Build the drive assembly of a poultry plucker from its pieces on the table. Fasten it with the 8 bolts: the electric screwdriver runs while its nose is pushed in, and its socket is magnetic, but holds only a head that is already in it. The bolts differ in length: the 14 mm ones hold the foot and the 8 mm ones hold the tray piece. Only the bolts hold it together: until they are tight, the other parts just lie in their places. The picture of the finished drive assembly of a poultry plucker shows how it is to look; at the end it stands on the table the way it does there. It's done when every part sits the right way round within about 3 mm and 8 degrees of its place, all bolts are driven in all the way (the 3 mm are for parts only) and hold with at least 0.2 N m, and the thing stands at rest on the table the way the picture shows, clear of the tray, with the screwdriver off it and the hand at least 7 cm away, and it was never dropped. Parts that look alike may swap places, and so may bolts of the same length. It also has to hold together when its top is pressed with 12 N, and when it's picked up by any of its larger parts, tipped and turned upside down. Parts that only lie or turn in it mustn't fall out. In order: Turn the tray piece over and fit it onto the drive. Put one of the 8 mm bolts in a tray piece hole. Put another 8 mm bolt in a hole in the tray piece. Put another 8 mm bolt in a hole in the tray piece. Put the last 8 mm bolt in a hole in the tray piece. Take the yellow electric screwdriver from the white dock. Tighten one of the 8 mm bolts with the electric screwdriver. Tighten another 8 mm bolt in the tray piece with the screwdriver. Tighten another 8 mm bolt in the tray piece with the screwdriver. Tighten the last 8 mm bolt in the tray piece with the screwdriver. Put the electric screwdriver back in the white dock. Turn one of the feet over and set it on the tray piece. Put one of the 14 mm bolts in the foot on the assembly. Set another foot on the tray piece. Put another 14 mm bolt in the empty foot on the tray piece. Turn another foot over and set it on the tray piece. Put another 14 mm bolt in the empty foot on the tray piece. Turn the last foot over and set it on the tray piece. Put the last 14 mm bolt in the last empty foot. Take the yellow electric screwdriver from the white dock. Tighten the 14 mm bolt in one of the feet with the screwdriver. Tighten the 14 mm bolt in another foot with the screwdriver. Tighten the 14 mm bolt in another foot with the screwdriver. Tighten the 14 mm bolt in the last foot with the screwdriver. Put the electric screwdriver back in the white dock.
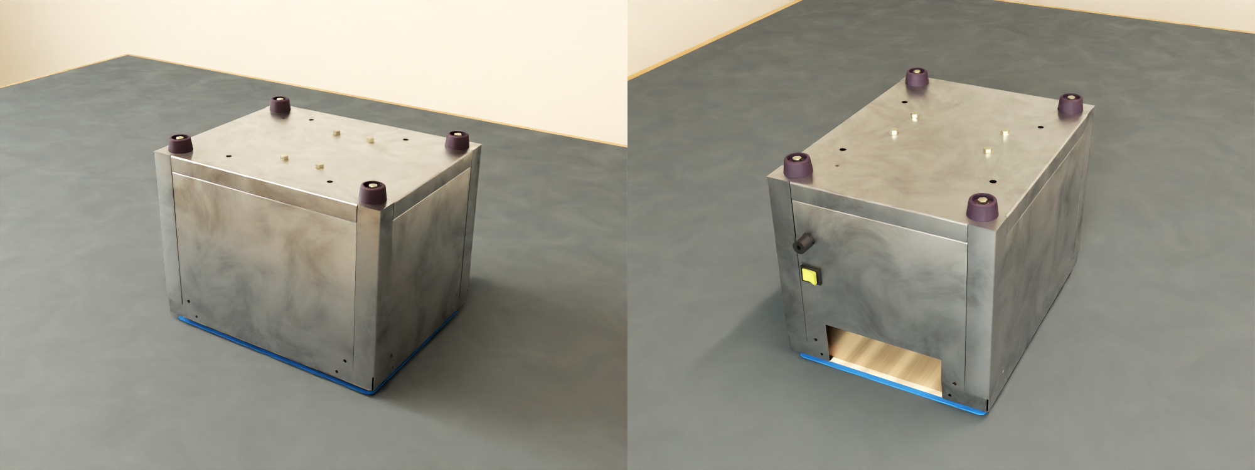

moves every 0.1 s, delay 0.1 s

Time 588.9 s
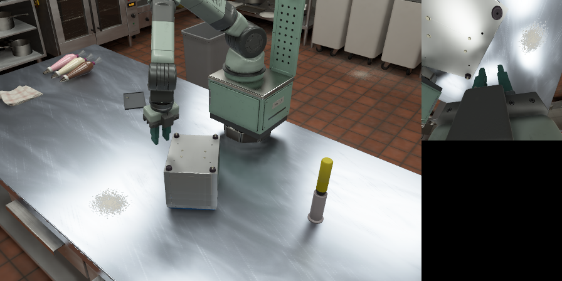C534 R460674507490598515417500445022e472567561

R482511543494524497500
R481512542494523498500
R483511542494523498500
R484511544493523499500
R483512546493523499503
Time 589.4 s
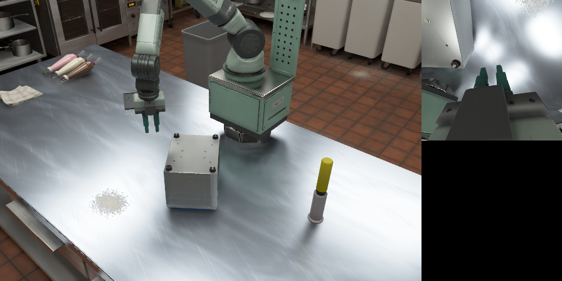C534 R450681532499600503401500490022e468562582

R482512546493522500500
R483512544494522501500e498498531
R483510542494522501494
R481509542494522501500
R480509543494523502493
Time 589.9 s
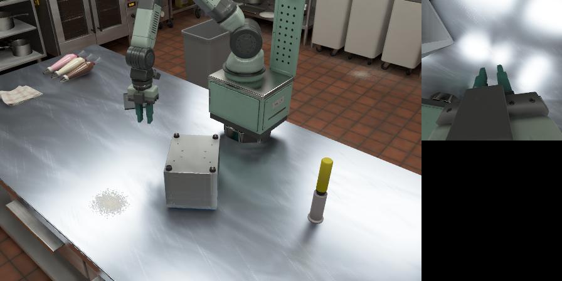C534 R441686554498600493404500527024e467561596

R482509546494523503500
R483509545494522504500
R482509546495523504500
R483510545495523504500
R484510546495523505500
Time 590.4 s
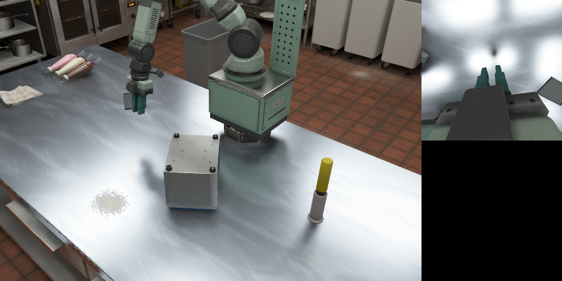C534 R431691578487598485424500565018e468561609

R484511546496523506503
R484512547496524506500
R484512545497523506497
R482512546498523506500
R481511547498523507500
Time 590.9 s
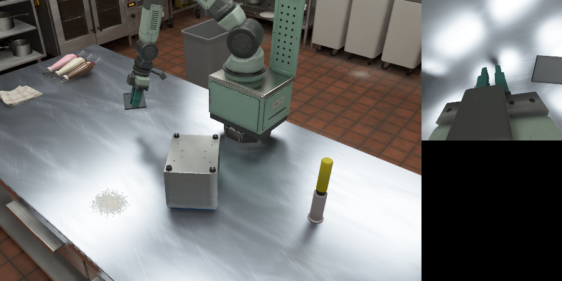C534 R420698605469594487463500593015e465565617

R484510547498523507500
R484510548499524507500
R484512548500524507500
R484512549501524507500
R485510549501524507503
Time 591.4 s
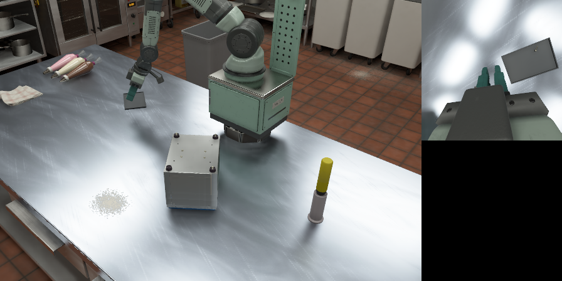C534 R412704630455589502505500600015e460573622

R485509550502525508497
R485510548502525507500
R486511543503523506500
R488510539503520506500
R491510530503516505500
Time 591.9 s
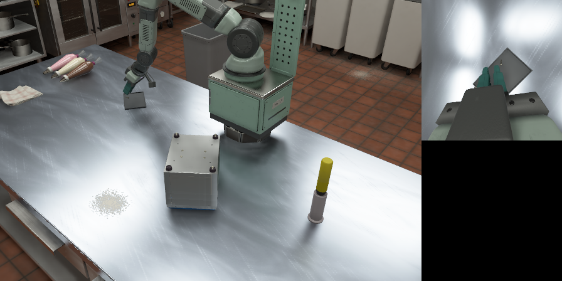C534 R404709653450583524544500590012e454582621

R494510517502510503500
R497509507
R499504502500501500500
R500501500
hold
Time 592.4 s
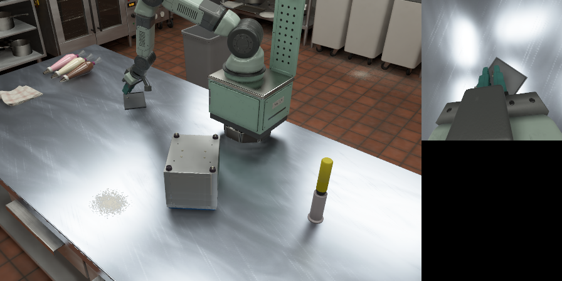C534 R402713660451581532555500584012e450589620

hold
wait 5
R500502500
R500505500
R499506499500501500500
R499505499
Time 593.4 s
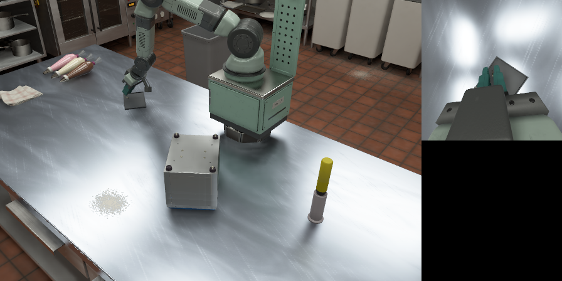C534 R402714660451581532555500584012e450590620

R500505499
R500505501
R500506500
R500506500
R499505500
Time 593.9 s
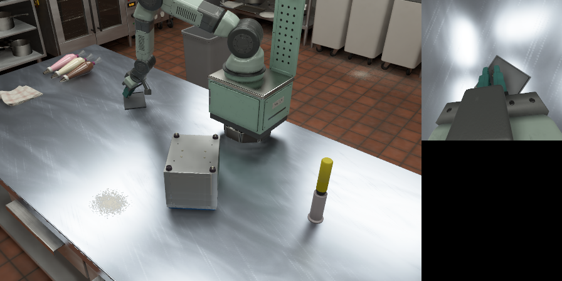C534 R402717660451581532555500583012e449592620

R499503500
R500503499
R500503499
R500503500
R500500500
hold
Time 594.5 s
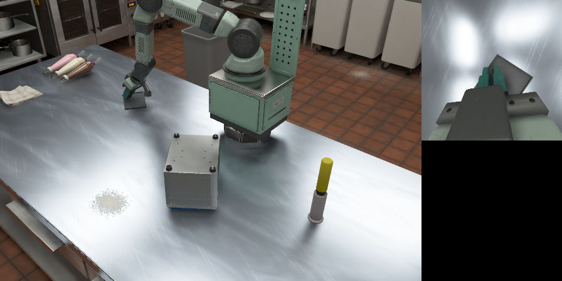C534 R402718659451581532555500583012e448594620

hold
hold
hold
hold
R500500500500500500488
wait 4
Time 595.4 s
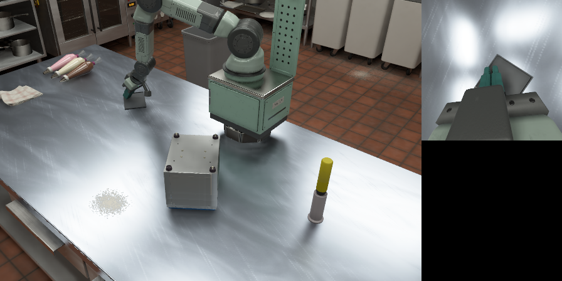C534 R402718659451581532555500583006e448594620

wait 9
R500496500
R500487500
R499479491500496499500
R497475477499490497500
R495477462498484496500
R495482452498480495500
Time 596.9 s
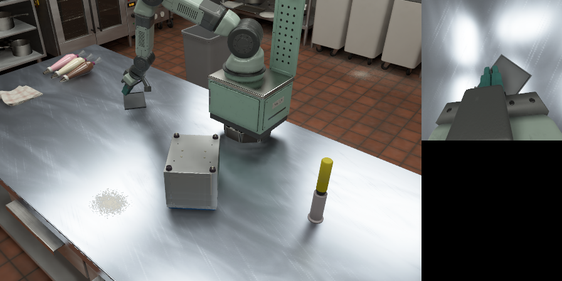C534 R401709653450582527547499588006e452583618

R495487447498478494500
R495489446498477494500
R494489446498477494500
R494489446498477494500
R494490448499478494500
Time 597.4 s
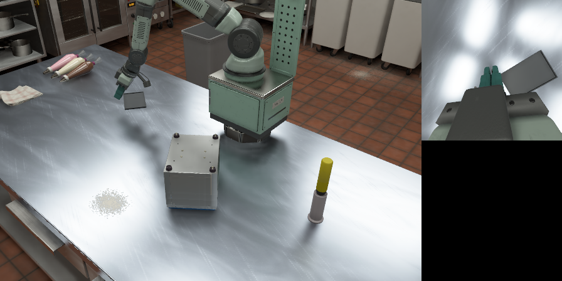C534 R399703627452588506511499599006e456576615

R495490451500478494500
R497489451501477494500
R498489451501477494500
R499489448501477495500
R500490449501478496500
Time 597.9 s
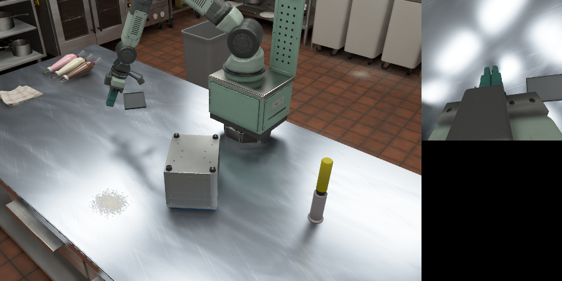C534 R397697600464593489469499595006e459572615

R502489449501477496500
R505489450502476496500
R509489450502476497500
R513491451501476498500
R515491451500475499500
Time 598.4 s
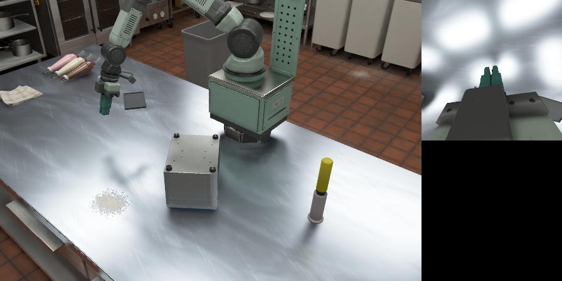C534 R400691570478595479429500571006e457573612

R517491452500475500500
R520490452500475500500
R523489453500475500500
R526489456499475500500
R528490459497475500500
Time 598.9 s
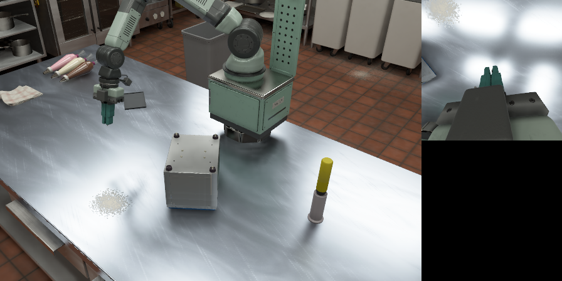C534 R411686545490595472405500531006e456574607

R530490461496475500500e495508501
R535489461496474500500
R537489463496475500500
R539490464495475499500
R539490465494475498500
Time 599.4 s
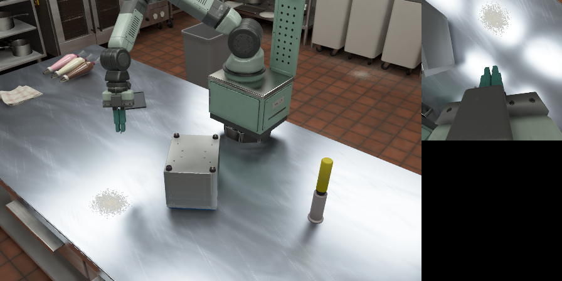C534 R430680524505593465401500485006e454578605

R540490465494476498500e489518496
R541491466494476497500
R541491468494476497500
R542490468494476496500
R541491468495476496500
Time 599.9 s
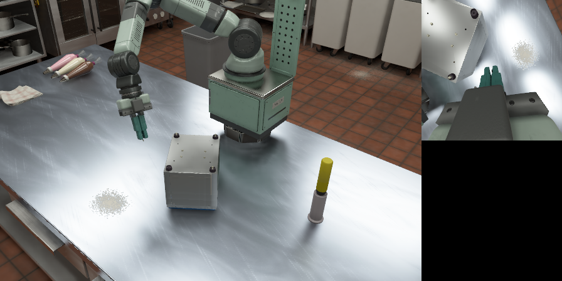C534 R450675508524589462416500446006e449585602

R540492468495476495500
R540492467495475494500
R535498471496477495500
R531508474497480496500
R522517481498486496500
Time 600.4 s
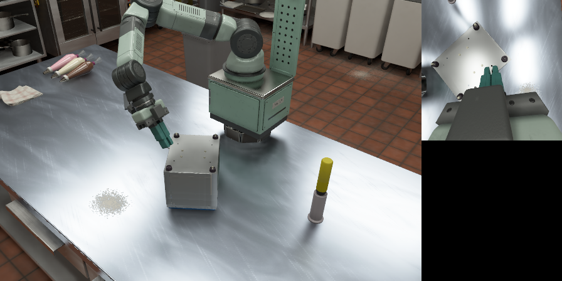C534 R472672491549582472450500413006e445600583

R510522491
R502520499
R500512501
R500505500
R500503500
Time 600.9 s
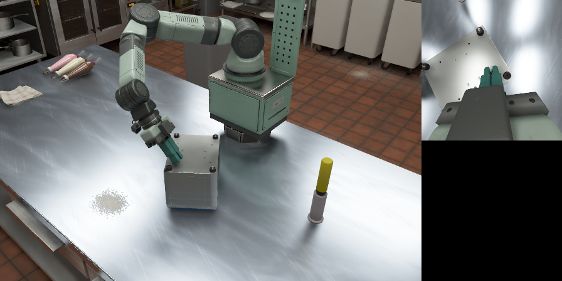C534 R477680487554581475458500409006e444606579

R500502500
hold
R499500500500500500514
R500500500500500500507
hold
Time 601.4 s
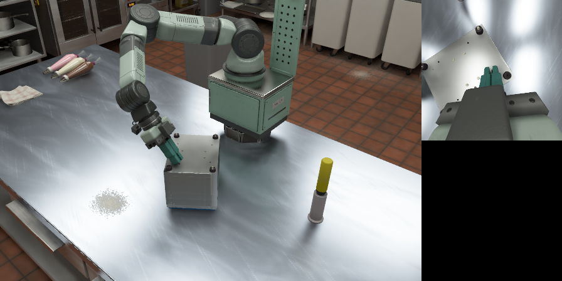C534 R477681487554581475458500409006e444607579

hold
hold
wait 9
R500500500500500502500
R499499500502500506500e503490495
R500499500505500510500
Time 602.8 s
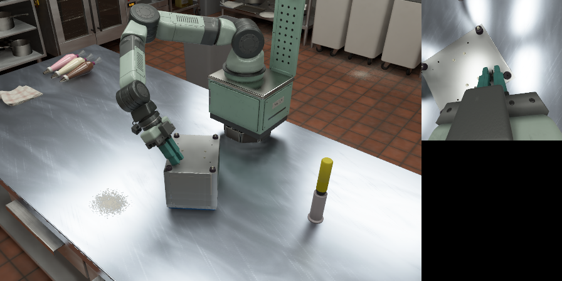C534 R477681487552582476458499409013e444605578

R501501500508500516500
R501502500509500519500
R500501499508500516500
R500500499505500511500
R500500500503500505500
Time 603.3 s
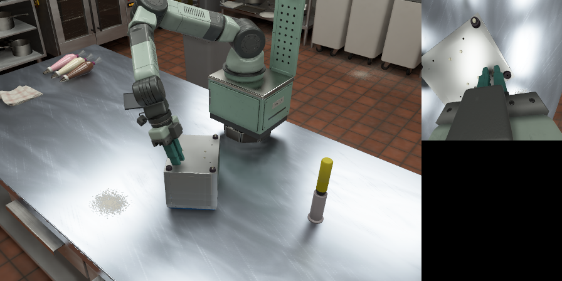C534 R477682487528595487458500409013e453590567

R500501500501500502500
R500500500
hold
hold
hold
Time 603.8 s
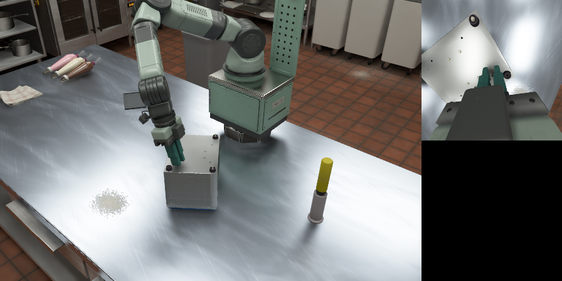C534 R477682487525596488458500409013e454589566

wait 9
R500500500499500497500
R500497500495500490500
R499496500491500481500
R499497500488501473500
R499498500485501469500e473571539
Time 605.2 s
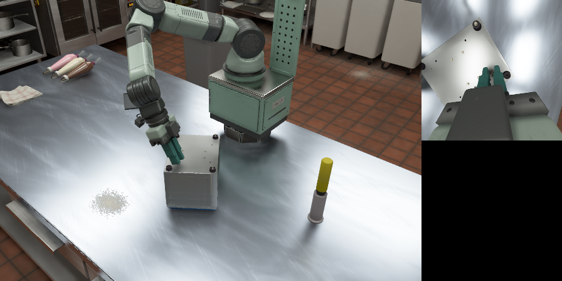C534 R477681487543588480458500409013e449596572

R498499501483501467500
R498499502483501467500
R497499502483502466500
R497498501485502469500
R498500501488501476500
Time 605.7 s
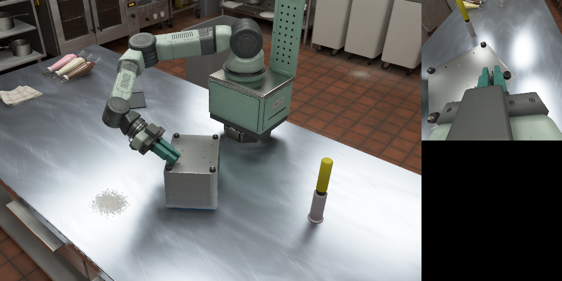C534 R475680488582540459455500410013e440634589

R500501501492500484500
R501501501496500492500
R501501500
hold
R501501499
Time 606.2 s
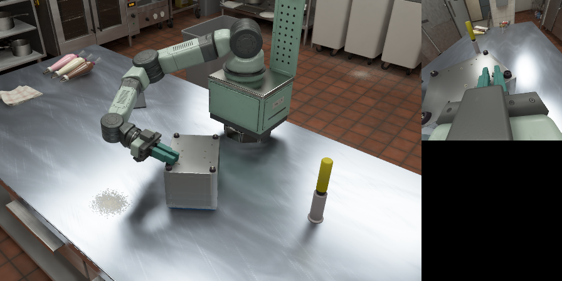C534 R475680488588519456455500411013e443651591

hold
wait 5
R500500500500500500487
hold
hold
hold
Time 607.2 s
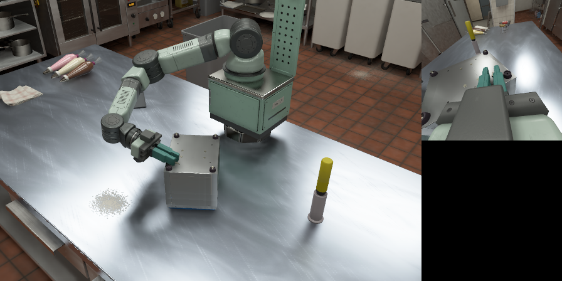C534 R475680488588519456455500411007e443651591

hold
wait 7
R501496500501500502500
R501490499503500505500
R500484498506500512500
R500480497510500519500e492447497
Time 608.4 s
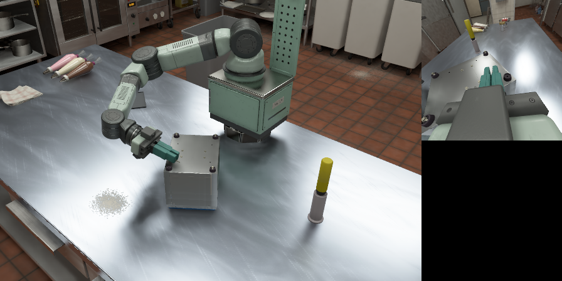C534 R475677488586525456455500411006e442648591

R499483495514500527500
R499491493516500531500
R499497492517500533500
R498500491517500534500
R497502491517500533500e529432456
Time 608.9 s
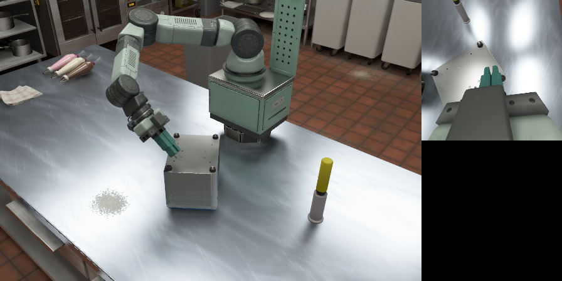C534 R475672484554580473455500411006e445603578

R497502492517500533500
R498502492517500533500
R498502493516500532500e544463450
R498504495513500524500
R499508496508500514500
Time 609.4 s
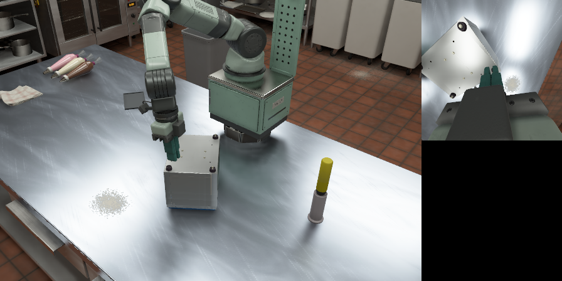C534 R474673480506600497455500411006e462582558

R500508498504500507500
hold
hold
hold
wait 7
R498502501
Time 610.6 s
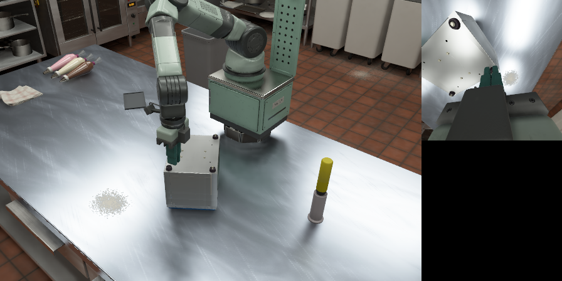C534 R474675479496600502455500411006e468580551

R495505502
R495507502
R497506501
R499504500
R499502500
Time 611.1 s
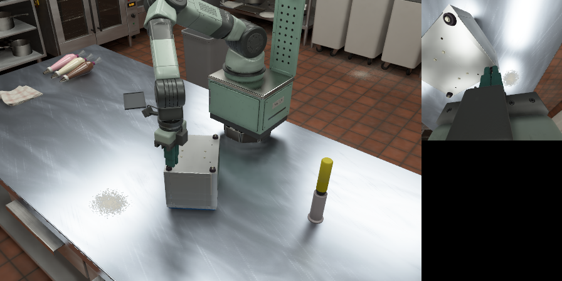C534 R472678480497600502455501411006e467582551

R500501500
hold
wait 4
R500500500499501500500
R500502500
R500504500
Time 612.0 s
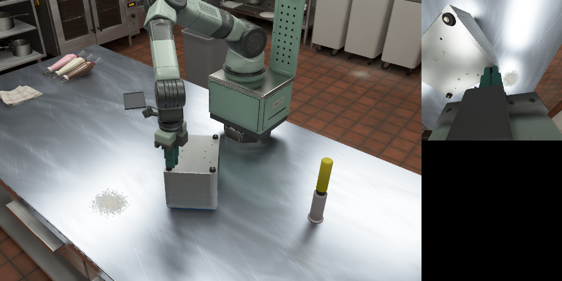C534 R472678480497600502455500411006e467582551

R500504500
R500502500
hold
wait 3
R500501500500499500500
R501502501500496500500
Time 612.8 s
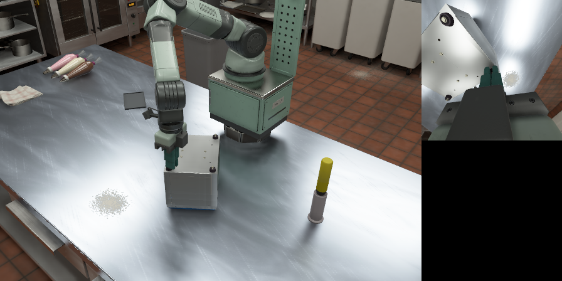C534 R472680480497600501454500411006e466582550

R501503502501491500500
R501503503501484500500
R501504503500479500500
R500503503500477500500
R500502502500476500500
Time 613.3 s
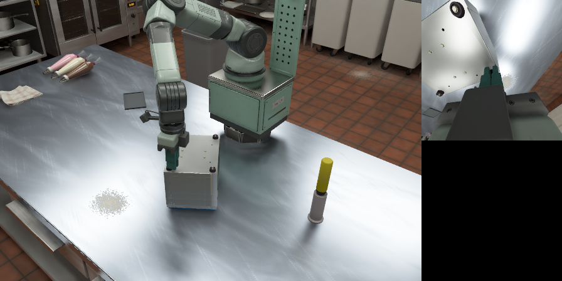C534 R473681481496600501475500403006e465583551

R500502502500475500500e491508506
R500502501500475500500
R500501502500475499500
R501501502500475499500
R501502502500475500500
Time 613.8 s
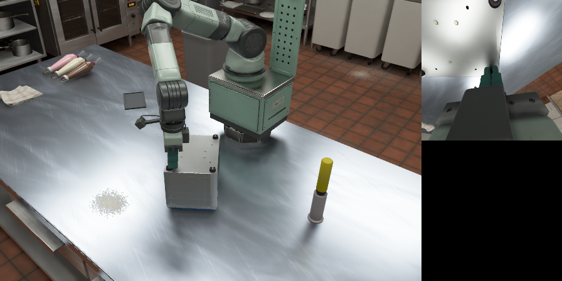C534 R473681482496600499524500403006e461586555

R501502502500475500500
R500502502500475499500
R500502502500475499500
R499502502500475499500e491510506
R499502502500475499500
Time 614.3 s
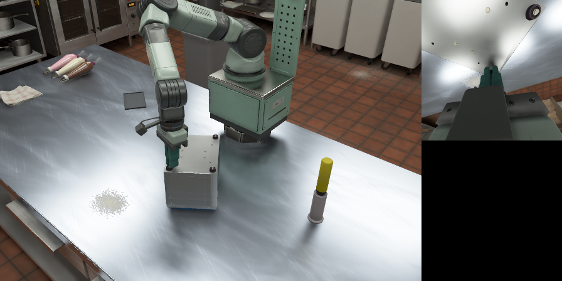C534 R472681483496600497565500424006e458588558

R498502502501475499500
R498503501501475500500
R498503501500476500500
R498503501500475500500
R498503501500476500500e493510504
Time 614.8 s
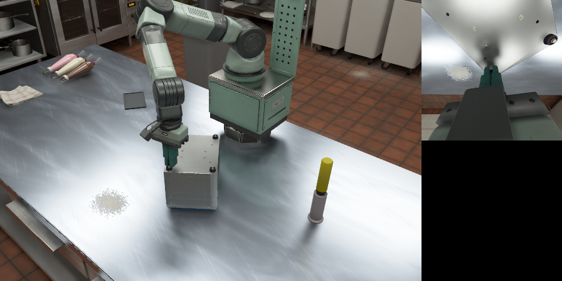C534 R471681484498600496592500460006e455591560

R499503500500479499500
R499503500500484499500
hold
R501503500500505500500
R502503499500520500500
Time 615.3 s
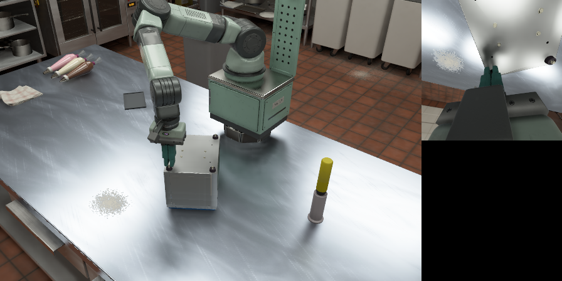C534 R470681484499600496599500487006e454594561

R504502499500535500500
R504502498500547500500e509490491
R504501497500553499500
R503501496500556499500
R502502495500556500500e513490487
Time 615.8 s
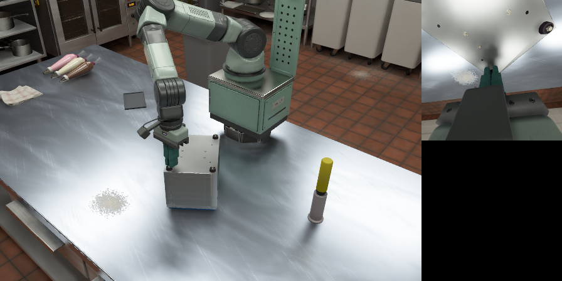C534 R472681483497600497571500429006e458589558

R501502495500556500500
R500502495500556500500
R499502495500557500500e512494488
R498502496500557501500
R497503497500556501500
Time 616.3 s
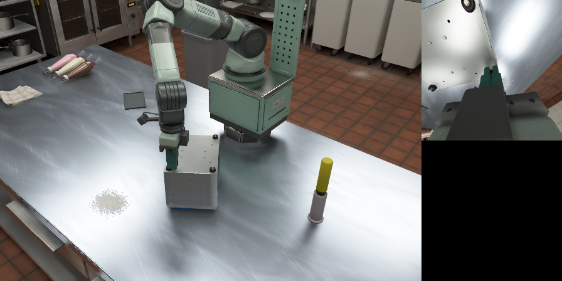C534 R473681481497600501465500406006e466583550

R496503497500556500500e510496491
R495503498500557500500
R494503499500557500500
R494503500500556500500e508496493
R493503501501557501500
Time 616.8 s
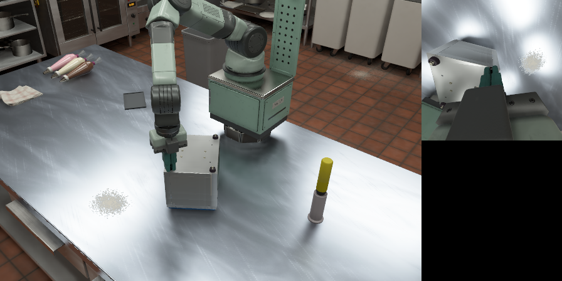C534 R471681479499600504404500471006e471580547

R493503502501556501500
R494503504500556501500e508493497
R495503505500556501500
R496503505500556501500
R497503506501556501500
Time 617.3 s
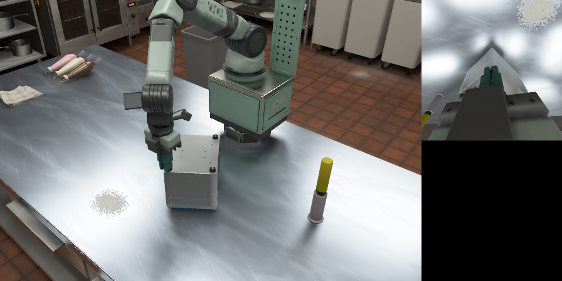C534 R468681479503600503426501568006e475577545

R498503506501556500500
R499503506501556500500e512491497
R500503507501556501500
R501502507501557501500
R502502507500557500500
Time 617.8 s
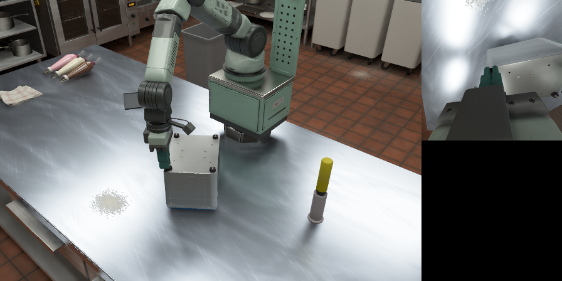C534 R467681482504600498529500596006e484570543

R503502506501557500500e519491494
R504502505501556500500
R504502504501557501500
R505502502501556501500
R506502501501557500500
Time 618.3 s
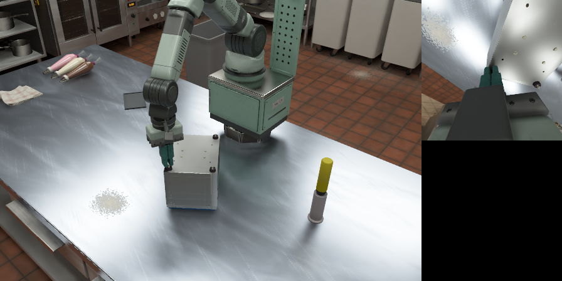C534 R469681484501600495597500523006e496566539

R505503501501556500500e534501481
R505503500501554500500e543506476
R504503499501545500500e543510475
R503503500501537500500e547517473
R502503500501533500500e556528467
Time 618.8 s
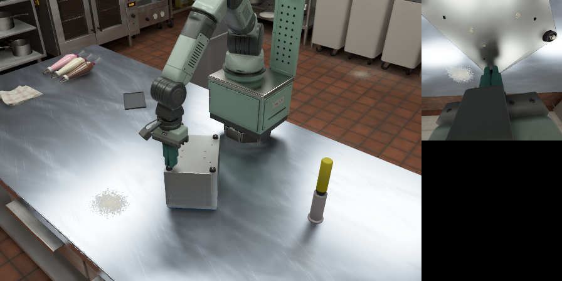C534 R471681484498600496581499442006e512567531

R502503500502529500500e559539466
R501502499501522500500e552545470
R501501499501513501500e533532482
R500499500
R500498500e505504498
